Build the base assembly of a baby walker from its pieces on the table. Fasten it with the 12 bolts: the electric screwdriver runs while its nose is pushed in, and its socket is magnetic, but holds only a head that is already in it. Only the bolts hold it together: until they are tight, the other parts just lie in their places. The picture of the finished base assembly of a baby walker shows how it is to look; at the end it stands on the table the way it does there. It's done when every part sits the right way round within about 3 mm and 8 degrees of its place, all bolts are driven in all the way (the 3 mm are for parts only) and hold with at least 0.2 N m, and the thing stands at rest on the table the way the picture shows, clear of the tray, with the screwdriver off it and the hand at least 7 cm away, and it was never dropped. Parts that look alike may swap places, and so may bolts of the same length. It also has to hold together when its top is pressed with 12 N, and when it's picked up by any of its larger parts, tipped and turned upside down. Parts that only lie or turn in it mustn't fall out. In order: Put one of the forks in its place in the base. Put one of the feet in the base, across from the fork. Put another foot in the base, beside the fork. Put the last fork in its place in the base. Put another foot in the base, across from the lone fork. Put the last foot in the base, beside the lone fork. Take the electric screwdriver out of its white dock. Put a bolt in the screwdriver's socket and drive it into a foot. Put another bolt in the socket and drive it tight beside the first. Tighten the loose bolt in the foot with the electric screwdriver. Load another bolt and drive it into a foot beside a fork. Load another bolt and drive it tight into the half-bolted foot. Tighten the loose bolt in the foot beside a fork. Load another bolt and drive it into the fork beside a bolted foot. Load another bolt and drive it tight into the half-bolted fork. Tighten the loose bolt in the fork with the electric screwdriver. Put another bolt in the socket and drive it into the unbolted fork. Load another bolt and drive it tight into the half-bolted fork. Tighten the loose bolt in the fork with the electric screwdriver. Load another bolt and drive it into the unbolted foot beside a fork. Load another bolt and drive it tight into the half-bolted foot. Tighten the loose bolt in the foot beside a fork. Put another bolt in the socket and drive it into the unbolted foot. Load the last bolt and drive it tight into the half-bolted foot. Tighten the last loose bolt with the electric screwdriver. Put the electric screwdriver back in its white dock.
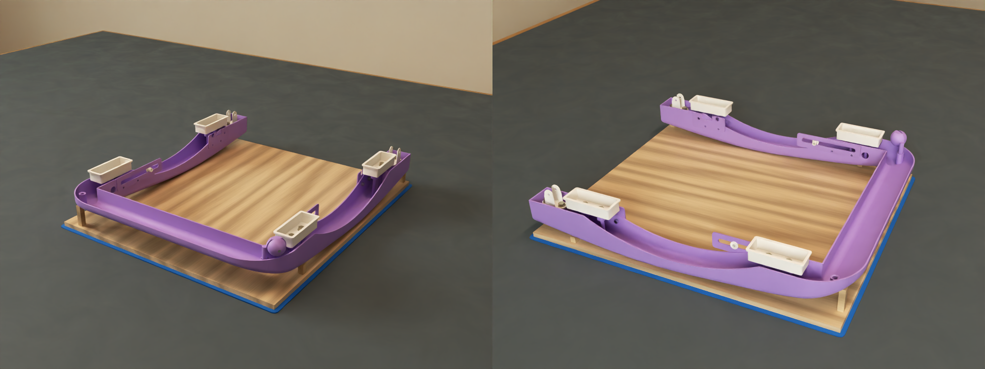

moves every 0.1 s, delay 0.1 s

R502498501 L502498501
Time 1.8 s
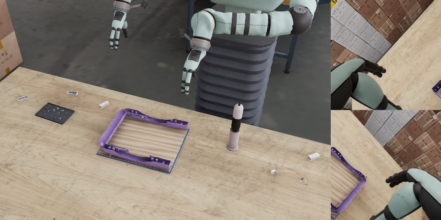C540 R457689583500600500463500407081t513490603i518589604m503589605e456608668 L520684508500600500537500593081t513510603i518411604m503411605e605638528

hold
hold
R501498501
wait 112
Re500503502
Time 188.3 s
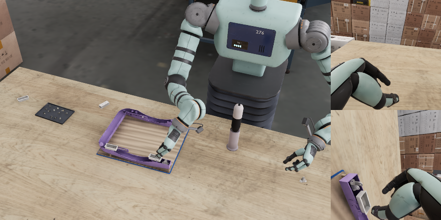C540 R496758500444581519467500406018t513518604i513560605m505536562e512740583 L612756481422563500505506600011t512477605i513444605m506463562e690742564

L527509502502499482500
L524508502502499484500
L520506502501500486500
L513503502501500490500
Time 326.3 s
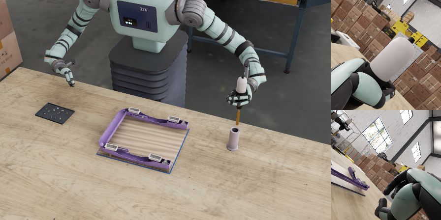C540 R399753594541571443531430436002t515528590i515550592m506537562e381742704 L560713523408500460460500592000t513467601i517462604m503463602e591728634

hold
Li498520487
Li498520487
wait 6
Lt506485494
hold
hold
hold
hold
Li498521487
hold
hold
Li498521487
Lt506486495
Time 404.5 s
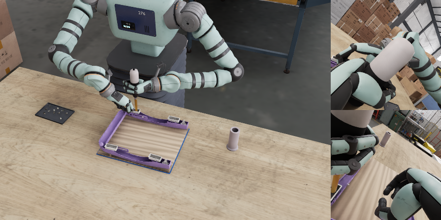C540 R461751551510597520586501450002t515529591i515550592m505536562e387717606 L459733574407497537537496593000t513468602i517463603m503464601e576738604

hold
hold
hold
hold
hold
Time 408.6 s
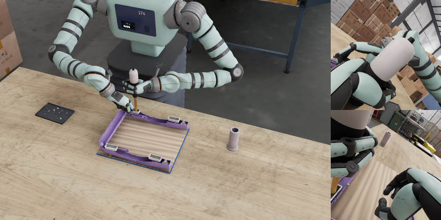C540 R461751551510597520586501450002t515529591i515550592m505536562e387717606 L458734574407498537537496593000t513468602i517463603m503464601e576738604

hold
hold
hold
hold
hold
hold
hold
hold
hold
Lt508484494
hold
hold
hold
hold
hold
hold
hold
hold
Lt507484494
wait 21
R497498501
R494498502500499500500
R488498504499496500500 L499500501
R482498505499494500500 L499501501
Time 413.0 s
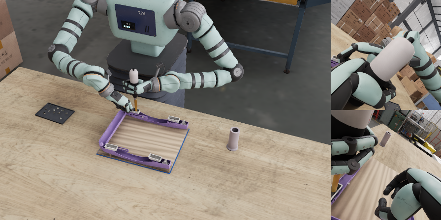C540 R460751551510597520587501450002t515529591i515550592m505536562e386717606 L458734574407498537537496593000t513469602i517463603m503464601e576738604

R476499506498493500500 L500502501500500501500
R471500507498491500500 L500502501
R468502508498490500500 L500502501
R467502508498490500500 L500502500500500501500
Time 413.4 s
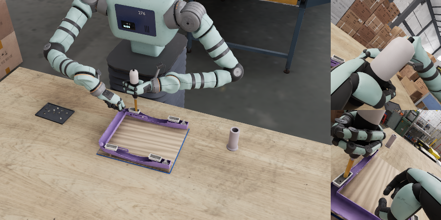C540 R450751553508598518592500460002t515529591i515550592m505536562e380717609 L458734574407498537537497593000t513469602i517463603m503464601e576738604

R467504508498490501500 L500502500
R467506508499490501500 L500502501
R468507507499490500500
R469508506498490500500
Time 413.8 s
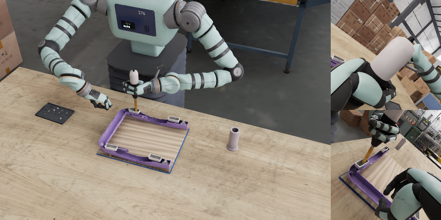C540 R435754556505599516597499475002t515529591i515550592m505536562e373717615 L458735574407498537537497593000t513469602i517463603m503464601e576738604

R469508507498490501500 L500502500501500502500
R469508507498490501500
R469508506498490501500 L500502501
R468508506499490501500
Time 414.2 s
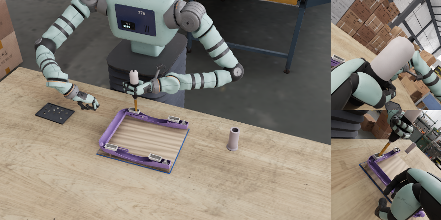C540 R421758559503599513600499490002t515529591i515550592m505536562e369717619 L458735574407498537537497593000t513469602i517463603m504464601e576738604

R468508507499490500500
R469509507498491500500
R470511507498491501500
R470513506498491501500
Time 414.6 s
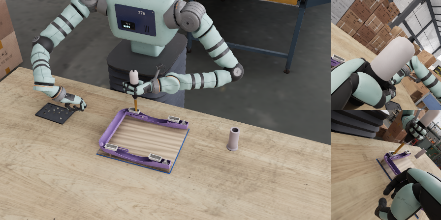C540 R407762562501599511600498505002t515529591i515550592m505536562e365717623 L458735574407498537537497593000t513469602i517463603m504464601e576738604

R470514505498491501500 L500502500
R471516506498491501500 Lt506484494
R473516506498491501500 L500501501
R475515507498492501500 L501500501500500501500
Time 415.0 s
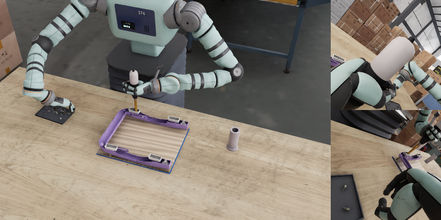C540 R393769564499600508598499519002t515529591i515550592m505536562e364718624 L458735574407498537537497593000t513469602i517463603m504464601e576738604

R480513507499494501500 L501498501
R486511506499495501500 L500497501
R492507504 L500498501500500501500i497522485
R497503503500499500500
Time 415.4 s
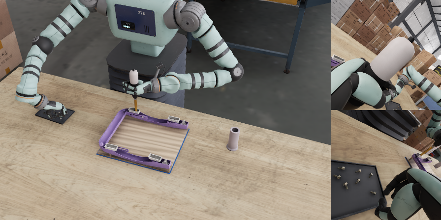C540 R384776567498600505596500529002t515529591i515550592m505536562e365719625 L458735574407499537537497593000t513469602i517463603m503464601e576738604

R500500502500499500500
hold
R500499501
hold
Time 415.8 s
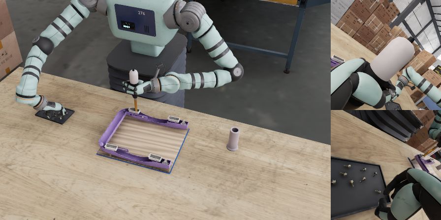C540 R383777567498600505595500530002t515529591i515550592m505536562e365719625 L458735574407499537537497593000t513469602i517463603m503464601e576738604

hold
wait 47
R501498502500499500500
R502499503500498500500
R503500505500495500500
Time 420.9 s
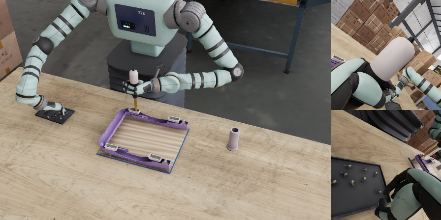C540 R383777567498600505595500531002t515529591i515550592m505536562e365719626 L458735574407499537537497593000t513469602i517463603m503464601e576738604

R504501508500492500500
R504502508500492500500
R503503507500493500500
R502503505500495500500
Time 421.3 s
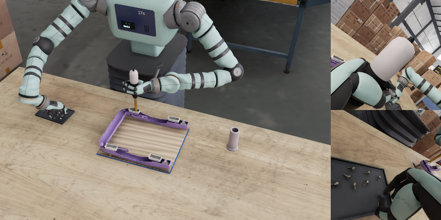C540 R384778570498600505592500540002t515529591i515550592m505536562e365720626 L458735574407499537537497593000t513469602i517463603m503464601e576738604

R501503502
R501503501
R501502501
R501502501
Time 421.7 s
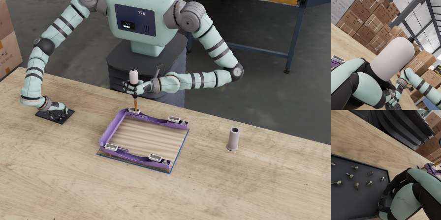C540 R385780571497600505590500544002t515529591i515550592m505536562e366721626 L458735574407499537537497593000t513469602i517463603m503464601e576738604

hold
R500501500
hold
R501501501t500499500 L500499500
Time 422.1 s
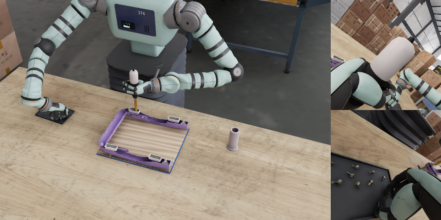C540 R385781571497600505590500544001t515529590i515550591m505536562e366721626 L458735574407499537537497593000t513469602i517463603m503464601e576738604

Ri499501500
hold
Ri499502501
hold
Rt499499501
Ri499502502
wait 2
Rt500503501i500498501
Rt500504501i500496501
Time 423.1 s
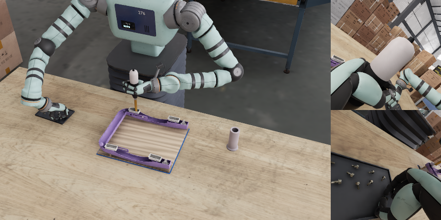C540 R385781571497600505590500544001t515529590i515549591m505536562e366721626 L458735574407499537537497593000t513469602i517463603m503464601e576738604

hold
Rt500504500i500496500
Rt500503500i501496500
Rt500503500
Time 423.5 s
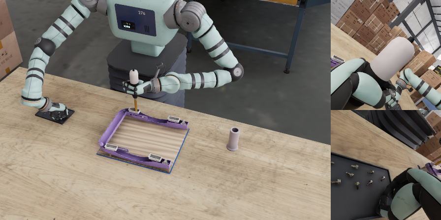C540 R385781571497600505590500544000t515533590i516545591m505536562e366721626 L458735574407499537537497593000t513469602i517463603m503464601e576738604

Rt500500499i500499500 L500499501
Rt500502498i500498498m500500498
Rm500500497
Ri500498499
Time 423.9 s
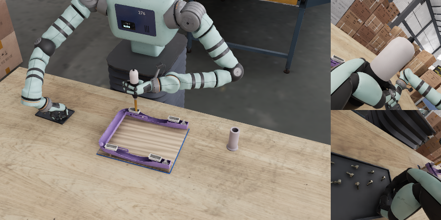C540 R385781571497600505590500544000t515533590i516545591m505536561e366721626 L458735574407499537537497593000t513469602i517463603m503464601e576738604

Rm500500497
hold
R500499500m500500497
hold
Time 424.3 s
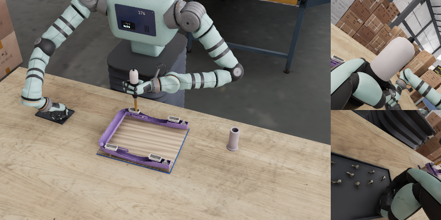C540 R385781571497600505590500544000t515534590i516545591m505536557e366721626 L458735574407499537537497593000t513469602i517463603m503464601e576738604

R500498501
Rt501502499m500501499
R500497501
R500495500
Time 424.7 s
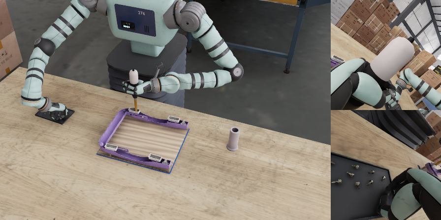C540 R385781571497600505590500544000t515534590i516545591m505537555e366721626 L458735574407499537537497593000t513469602i517463603m503464601e576738604

R500494500
R501494501
hold
R500498501
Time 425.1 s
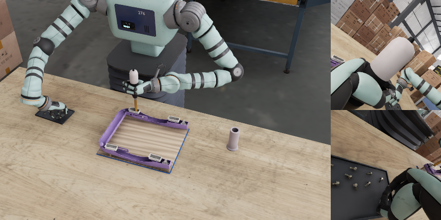C540 R385779571497600505590500544000t515533590i516545591m505537555e365720626 L458734574407499537537497593000t513469602i517463603m503464601e576738604

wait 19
Rt500502500
hold
Ri501497499
Rt500502499
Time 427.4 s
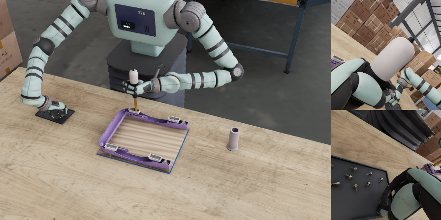C540 R385779571497600505590500544000t515534590i516545591m505537555e365720626 L458735574407499537537497593000t513469602i517463603m503464601e576738604

hold
hold
Rt500503499i500497498
hold
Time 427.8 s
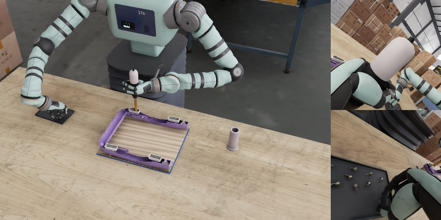C540 R385779571497600505590500544000t515534590i517544591m505537555e365720626 L458735574407499537537497593000t513469602i517463603m503464601e576738604

hold
hold
hold
hold
hold
